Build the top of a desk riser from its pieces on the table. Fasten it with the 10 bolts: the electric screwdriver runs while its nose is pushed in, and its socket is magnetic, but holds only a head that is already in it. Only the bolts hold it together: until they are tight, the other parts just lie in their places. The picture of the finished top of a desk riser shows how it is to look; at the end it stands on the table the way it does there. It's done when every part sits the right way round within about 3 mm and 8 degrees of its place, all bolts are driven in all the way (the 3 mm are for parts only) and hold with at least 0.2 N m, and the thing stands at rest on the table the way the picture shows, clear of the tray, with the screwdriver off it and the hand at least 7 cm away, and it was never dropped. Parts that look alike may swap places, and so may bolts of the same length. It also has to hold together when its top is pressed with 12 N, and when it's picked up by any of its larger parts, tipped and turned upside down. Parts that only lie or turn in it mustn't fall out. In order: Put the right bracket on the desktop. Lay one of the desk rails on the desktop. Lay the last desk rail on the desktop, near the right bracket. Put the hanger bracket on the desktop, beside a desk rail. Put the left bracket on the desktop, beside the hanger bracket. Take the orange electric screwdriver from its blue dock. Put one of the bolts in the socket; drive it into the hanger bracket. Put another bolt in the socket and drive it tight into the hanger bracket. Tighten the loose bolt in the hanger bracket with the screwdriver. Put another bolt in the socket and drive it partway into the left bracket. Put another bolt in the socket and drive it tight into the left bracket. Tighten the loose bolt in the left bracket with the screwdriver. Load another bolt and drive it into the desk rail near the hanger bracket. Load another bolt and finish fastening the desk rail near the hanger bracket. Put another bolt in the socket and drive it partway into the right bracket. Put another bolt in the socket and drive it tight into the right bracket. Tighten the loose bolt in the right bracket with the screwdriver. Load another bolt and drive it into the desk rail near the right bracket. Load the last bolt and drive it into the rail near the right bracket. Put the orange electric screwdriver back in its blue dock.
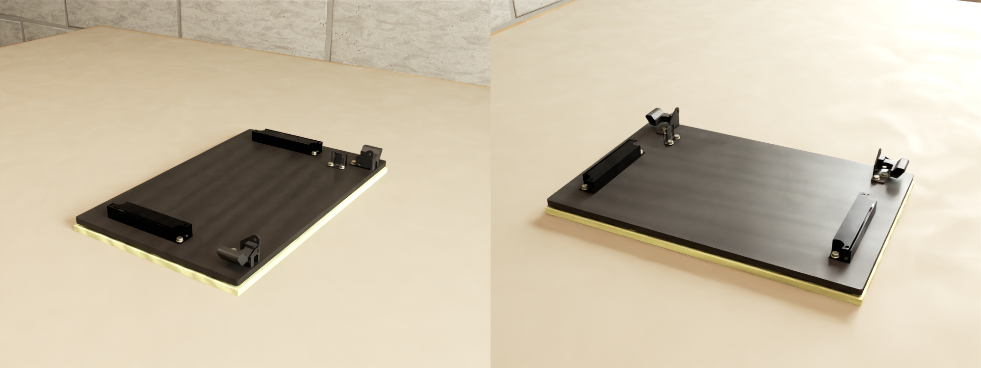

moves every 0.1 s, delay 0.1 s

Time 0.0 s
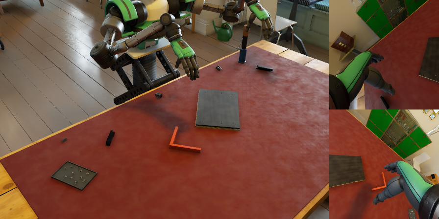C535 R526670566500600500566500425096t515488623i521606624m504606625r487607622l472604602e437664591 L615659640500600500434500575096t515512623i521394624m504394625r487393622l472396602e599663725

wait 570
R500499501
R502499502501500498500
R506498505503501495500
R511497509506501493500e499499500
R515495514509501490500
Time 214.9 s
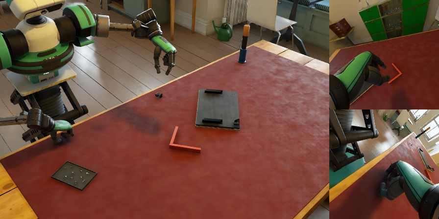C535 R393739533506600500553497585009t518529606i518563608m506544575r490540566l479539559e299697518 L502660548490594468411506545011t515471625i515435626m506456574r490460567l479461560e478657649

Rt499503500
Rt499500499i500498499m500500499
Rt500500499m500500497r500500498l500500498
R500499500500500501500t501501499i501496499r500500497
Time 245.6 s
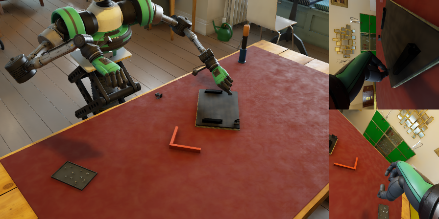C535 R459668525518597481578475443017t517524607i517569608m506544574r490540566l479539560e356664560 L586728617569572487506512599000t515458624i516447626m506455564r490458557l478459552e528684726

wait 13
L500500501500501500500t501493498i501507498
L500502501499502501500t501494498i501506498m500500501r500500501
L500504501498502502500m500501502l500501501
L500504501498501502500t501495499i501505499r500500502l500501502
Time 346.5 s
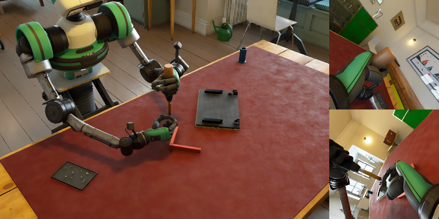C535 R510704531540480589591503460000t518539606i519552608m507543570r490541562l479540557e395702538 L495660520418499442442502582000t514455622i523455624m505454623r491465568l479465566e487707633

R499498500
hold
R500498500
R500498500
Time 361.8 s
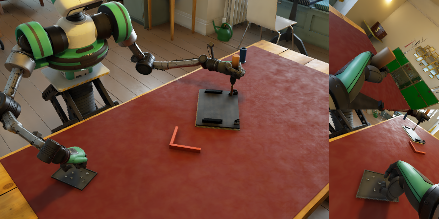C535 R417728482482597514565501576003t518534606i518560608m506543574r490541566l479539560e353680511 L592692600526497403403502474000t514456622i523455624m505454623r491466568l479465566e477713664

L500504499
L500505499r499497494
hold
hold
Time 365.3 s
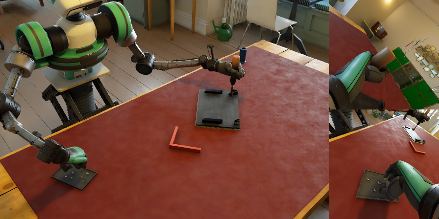C535 R417728482482597514565501576003t518534606i518560608m506543574r490541566l479539560e353680511 L592693599526498403403502474000t514456622i523455624m505454623r491466567l479465566e477713664

L498503485511500499500
L498505481514500499500
L498507481515500498500
L498508481515500498500
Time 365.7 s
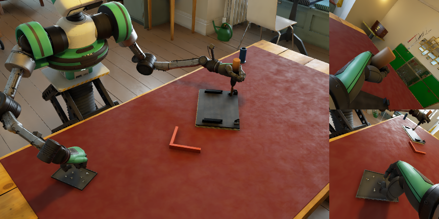C535 R417728482482597514565501576003t518534606i518560608m506543574r490541566l479539560e353680511 L592696593526513404403507475000t514456622i523455624m505454623r491466567l479465566e479712662

L497509481515500499500
L498509483514500499500
L498508486512500499500
L498503491508500499500
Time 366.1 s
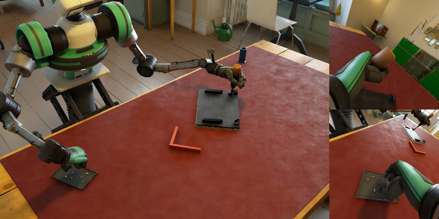C535 R417728482482597514565501576003t518534606i518560608m506543574r490541566l479539560e353680511 L591700586526531409404514477000t514456622i523455624m505454623r491466567l479465566e480713657

L499496496
L499487500
L499478501501500500500
L499476501
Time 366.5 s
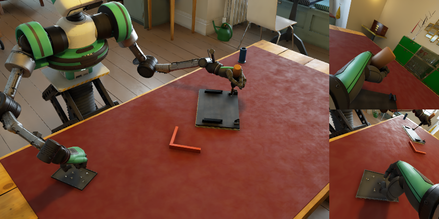C535 R417728482482597514565501576003t518534606i518560608m506543574r490541566l479539560e353680511 L591698584526535410404515478000t514456622i523455624m505454623r491466567l479465566e481712655

L500479500
L500486500
hold
hold
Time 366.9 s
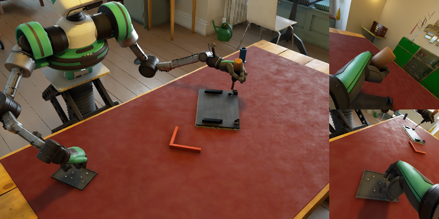C535 R417728482482597514565501576003t518534606i518560608m506543574r490541566l479539560e353680511 L591691584526535410404516478000t514456622i523455624m505454623r491466567l479465566e483711654

hold
hold
hold
hold
hold
hold
hold
hold
hold
hold
hold
hold
hold
hold
hold
Lt503479490
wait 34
Li493517490
hold
hold
hold
Li493516491
hold
hold
hold
hold
hold
hold
hold
hold
hold
hold
hold
hold
hold
hold
Li493517490
hold
hold
hold
hold
hold
hold
hold
hold
hold
R499502500
R499509500
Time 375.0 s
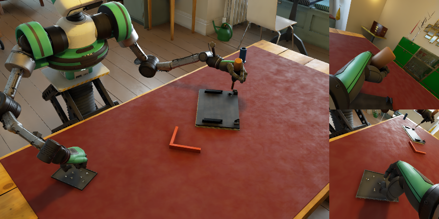C535 R417728482482597514565501576003t518534606i518560608m506543574r490541566l479539560e353680511 L591691584526535410404516478000t514455622i523456624m505454623r491466567l479465566e483711654

R499516500
R500521500
R499521500
R500516500
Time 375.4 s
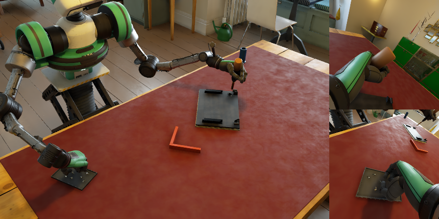C535 R417734482482597514565501576003t518533606i518560608m506543574r490541566l479539560e354681512 L591691584526535410404516478000t514455622i523456624m505454623r491466567l479465566e483711654

R500508500
R500503500
hold
hold
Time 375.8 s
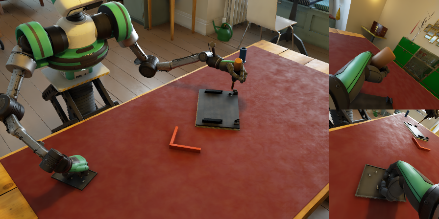C535 R417738482482597514565501576003t518534606i518560608m506543574r490541566l479539560e355683512 L591691584526535410404516478000t514455622i523456624m505454623r491466567l479465566e483711654

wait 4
Rt499499501i499501501
hold
hold
Rt500504500i501495500
hold
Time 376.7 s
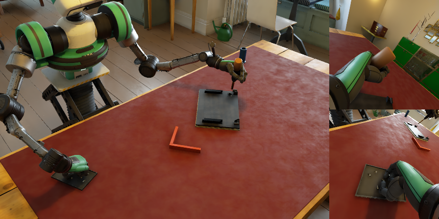C535 R417738482482597514565501576003t518533606i518560608m506543574r490541566l479539560e355683512 L591691584526535410404516478000t514455622i523456624m505454623r491466567l479465566e483711654

Rt500504500i501495500
Ri500495500
Rt500501500i500496500
Rt500501500i500496500
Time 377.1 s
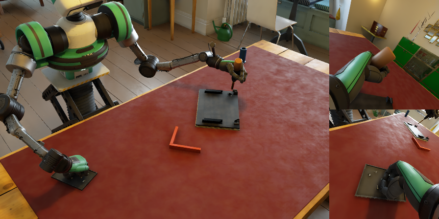C535 R417738482482597514565501576000t518538606i519555608m506543574r490541566l479539560e355683512 L591691584526535410404516478000t514455622i523456624m505454623r491466567l479465566e483711654

Rt500503500
Rt500503500m500501501
Rt500499500i500499500
Rt500500499i500498499m500501499r500500499l500500499
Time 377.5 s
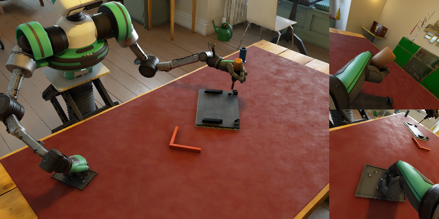C535 R417738482482597514565501576000t518539606i519552608m506543574r490541566l479539560e355683512 L591691584526535410404516478000t514455622i523456624m505454623r491466567l479465566e483711654

Rm500500497r500500497l500501498
Rt500501499
R499498500m500500498r500500497l500501498
R499494500m500500498
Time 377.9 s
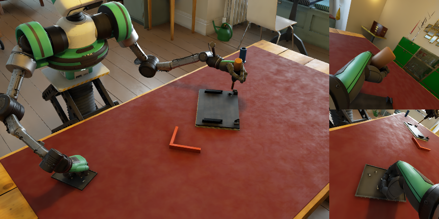C535 R417738482482597514565501576000t518538606i519551608m506544572r490541564l479540558e355683512 L591691584526535410404516478000t514455622i523456624m505454623r491466567l479465566e483711654

R499490500t500502500
R500488500
R500490500
hold
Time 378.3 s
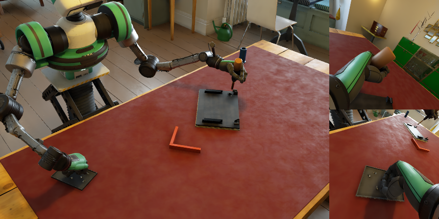C535 R416735482482597514565501576000t518539606i519551608m506544570r490541562l478540557e354682512 L591691584526535410404516478000t514455622i523456624m505454623r491466567l479465566e483711654

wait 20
Li493516491
hold
hold
Li493516491
hold
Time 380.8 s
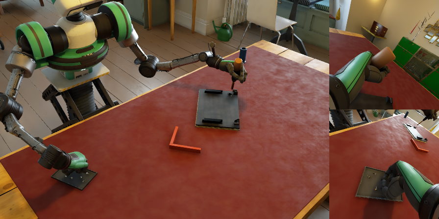C535 R417734482482597514565501576000t518539606i519552608m506544570r490541562l478540557e354682512 L591691584526535410404516478000t514455621i523455624m505454623r491466567l479465566e483711654

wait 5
R500499501
R504498503502501500500
R509496505504503501500 L499498500
R517492509508506502500 L494495497500502501500
R522490512510508503500 L487491493499504501500
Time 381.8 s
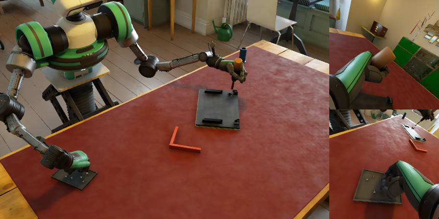C535 R419733484481596519567499574000t518539606i519552608m506544570r490541562l478540557e355682512 L590691584526535410404515478000t514455621i523455624m505454623r491466567l479465566e483711654

R527488515513509504500 L477486487498507502500
R530487516514510504500 L468481481498510503500
R531487517515510504500 L463477477497512503500
R531486517515510504500 L461476476496512503500
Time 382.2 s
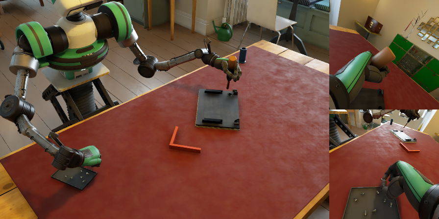C535 R431728491480590539577490563000t518539606i519552608m506544570r490541562l478540557e365683512 L580685578515532407401512488000t514455621i523455624m505454623r491466567l479465566e481712655

R531487518515511504500e519500502 L460476476496513503500
R531487518515511504500 L460476476497513503500
R530488518515511504500 L460475475497513503500
R531489519515511504500 L460475475496513504500
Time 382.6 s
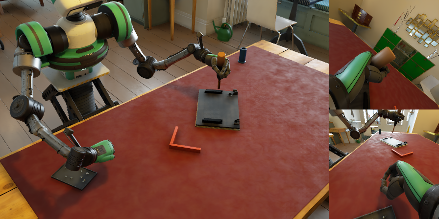C535 R444722499482577561586483547000t518539606i519552608m506544570r490541562l478540557e374683513 L563675567497527404400507505000t514455621i523455624m505454623r491466567l479465566e480713654

R530491519514511505500 L460475475496514504500
R530492519515510504500 L460475476496514503500
R530492518515510504500 L460475476496513503500
R531492518515511504500 L461475475496513503500
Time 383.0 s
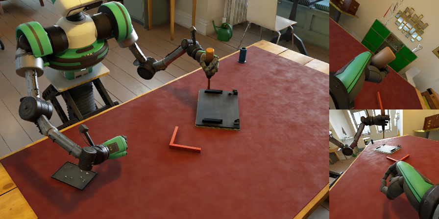C535 R457717507488561578593480530000t518539606i519552608m506544570r490541562l478540557e380686516 L545665557478520404403503523000t514455621i523455624m505454623r491466567l479465566e481712650

R531493518515511505500 L461476475496513503500
R531494519515511504500 L460476475496513503500
R530496519515511504500 L460476475496512503500
R530497520515511504500 L460476475497512503500
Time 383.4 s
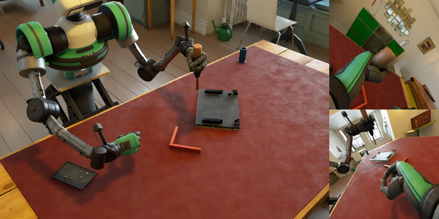C535 R471714516498542591598482511000t518539606i519552608m506544570r490541562l478540557e385689520 L528655546460512409408501540000t514455621i523455624m505454623r491466567l479465566e483711644

R530497519515511504500e504511511 L460476476497513503500
R530497520515511504500 L461476476496513503500
R530498520514511504500 L461476475496513502500
R530498521515511504500 L460476475496512502500e505491480
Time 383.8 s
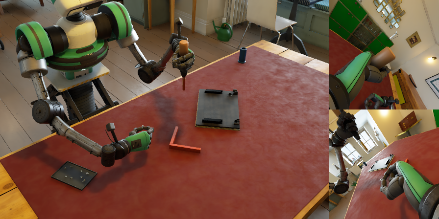C535 R484712524510522597599488493000t518539606i519552608m506544570r490541562l478540557e388694525 L511645536444504417417499556000t514455621i523455624m505454623r491466567l479465566e484709635

R530498521515511505500 L461477476496511502500e509489486
R529498521515511505500 L465479478497511503500
R527498519513510504500 L473484484498509502500r500497494
R524498517511509503500 L482489489498505501500e504494493
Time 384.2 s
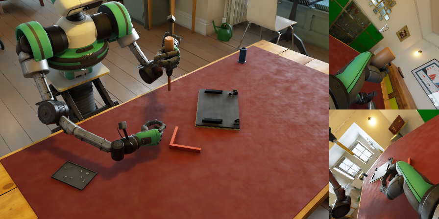C535 R498710533525500597597500475000t518539606i519552608m506544570r490541562l478540557e391700533 L494636525430497428428500570000t514455621i523455624m505454623r491466567l479465566e486704625

R518499512509507503500 L491494495499502500500
R512499509506505502500 L498497499500501500500
hold
R501499502501501500500
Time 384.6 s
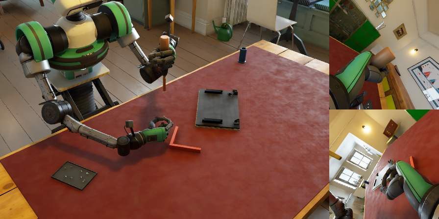C535 R504710537532492594595505468000t518539606i519552608m506544570r490541562l478540557e392702537 L492634524429495430430500571000t514455621i523455624m505454623r491466567l479465566e487703625

hold
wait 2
L499499501500500499500
hold
hold
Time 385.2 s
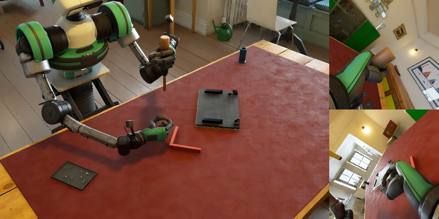C535 R504710537533491594595505468000t518539606i519552608m506544570r490541562l478540557e392703537 L492634524429495430430501571000t514455621i523455624m505454623r491466567l479465566e487703625

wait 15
Rt501502499
hold
hold
hold
hold
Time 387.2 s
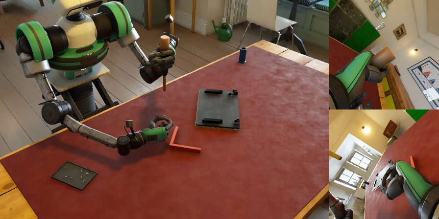C535 R504710537533491594595505468000t518539606i519551608m506544570r490541562l478540557e392703537 L492634524429495430430501571000t514455621i523455624m505454623r491466567l479465566e487703625

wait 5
L500501501501501499500
L499506502501504499500
L499513504500508499500
L498520505500513500500
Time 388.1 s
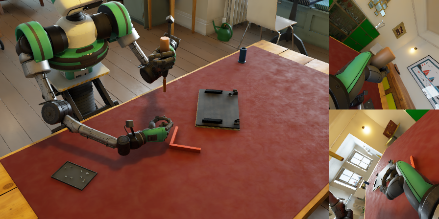C535 R504710537533491594595505468000t518539606i519551608m506544570r490541562l478540557e392703537 L492636525426496433433501574000t514455621i523455624m505454623r491466567l479465566e487703626

L497525506501516500500
L497526507501517499500
L497525507501517499500
Rt500502499 L497526506501517499500
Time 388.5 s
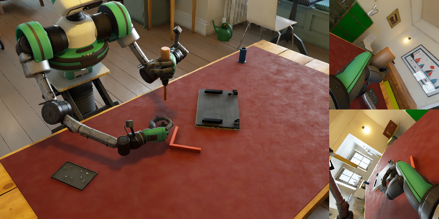C535 R504710537533491594595505468000t518539606i519551608m506544570r490541562l478540557e392703537 L490647528413496451451501587000t514455621i523455624m505454623r491466567l479465566e487705628

L496527506500516499500
L497526505500512499500t503480491
L497524504500508500500
L498520502
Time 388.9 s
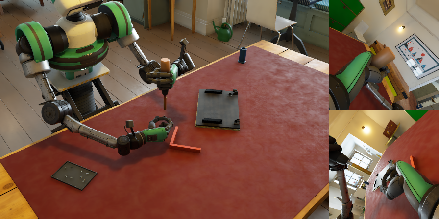C535 R504710537533491594595505468000t518539606i519552608m506544570r490541562l478540557e392703537 L489658531405496469469500595000t514455622i523455624m505454623r491466567l479465566e486705628

L499514501r500497494
L499506501
Li493517490
hold
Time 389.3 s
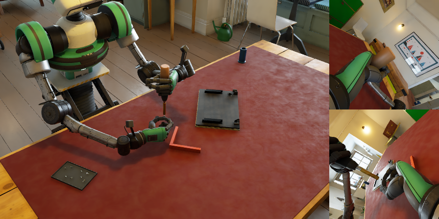C535 R504710537533491594595505468000t518539606i519552608m506544570r490541562l478540557e392703537 L488663531404495471471500596000t514455622i523455624m505454623r491466567l479465566e484707629

L500499500
hold
Li493516491
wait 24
R500498501
R500496501
R499495501
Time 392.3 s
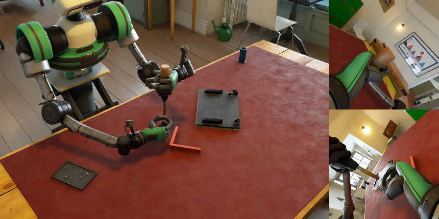C535 R504709537533491594595505468000t518539606i519552608m506544570r490541562l478540557e392703537 L488663531404495471471500596000t514455622i524456624m505454623r491466567l479465566e484707629

R499496500
hold
R499498500
hold
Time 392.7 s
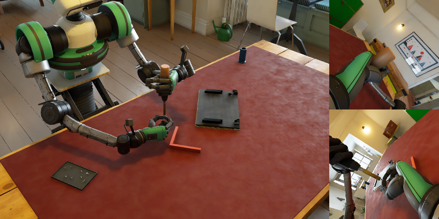C535 R504708537533492594595505468000t518539606i519552608m506544570r490541562l478540557e391703537 L488663531404495471471500596000t514455622i524456624m505454623r491466567l479465566e484707629

R500498501t499502499
hold
R500498501
R499498500
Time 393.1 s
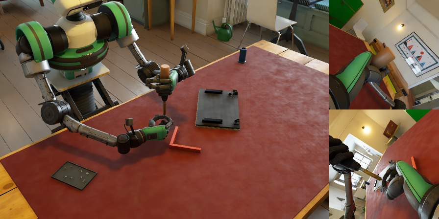C535 R504708537533491594595505468000t517539606i519552608m506544570r490541562l478540557e391703537 L488663531404495471471500596000t514455622i524456624m505454623r491466567l479465566e484707629

hold
R500498500
R500498500
hold
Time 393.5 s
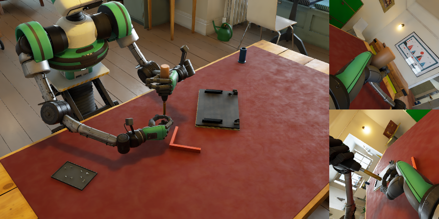C535 R504707537533491594595505468000t517539606i519551608m506544570r490541562l478540557e391703537 L488663531404495471471500596000t514455622i524456624m505454623r491466567l479465566e484707629

R499498500t501502499
hold
R500498500 Lt504480490
hold
hold
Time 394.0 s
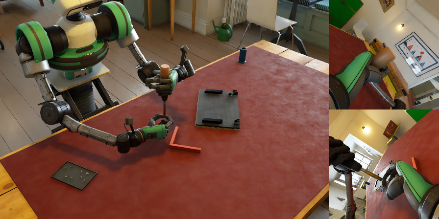C535 R504707537533491594595505468000t517539606i519552608m506544570r490541562l478540557e391703537 L488663531404495471471500596000t514455622i524456624m505454623r491466567l479465566e484707629

hold
R499502501
R499504501
R499506501
R500505500
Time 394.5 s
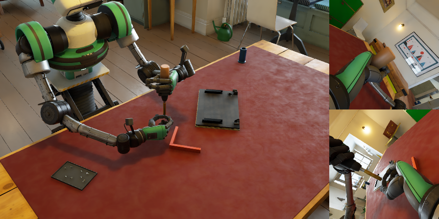C535 R504708537533491594595505468000t517539606i519552608m506544570r490541562l478540557e391703537 L488664531404495471471500596000t514454621i524456624m505454623r491466567l479465566e484707629

Rt500501499i500498499
hold
hold
R499500501
hold
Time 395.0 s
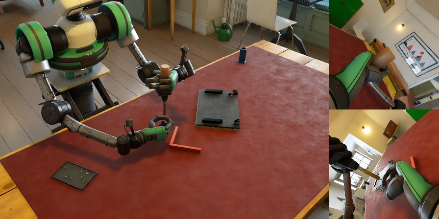C535 R504709537533491594595505468000t517539606i519551607m506543570r490541562l478540557e391703537 L488663531404495471471500596000t514454621i524456624m505454623r491466567l479465566e484707629

hold
hold
hold
hold
hold
R500499500
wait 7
